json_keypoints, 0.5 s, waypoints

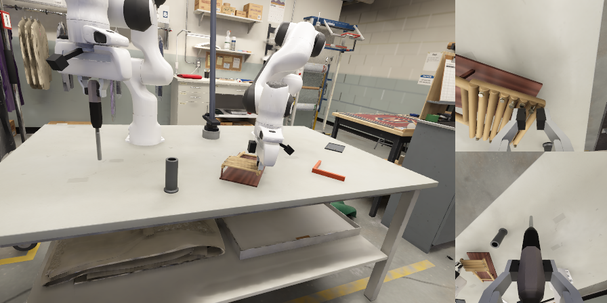R 577 -509 308, 0 0 -100, -61 -79 0, 27. L 587 -2 81, -3 -4 -100, 96 -27 -2, 13. Camera 1292 -425 406, -87 36 -33, 35 93 10
{"right": {"points": [577.4, -509.1, 427.8, 591.4, -489.7, 307.8, 562.7, -527.3, 307.7]}, "left": {"points": [590.3, 2.8, 200.8, 602.8, -6.2, 80.6, 571.0, 2.8, 81.2]}}

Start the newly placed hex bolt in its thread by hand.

{"right": {"points": [577.3, -508.8, 428.7, 583.1, -500.3, 308.7, 570.9, -516.2, 308.7]}, "left": {"points": [588.1, -3.2, 202.1, 600.9, 6.6, 82.1, 573.3, -11.6, 82.2]}}
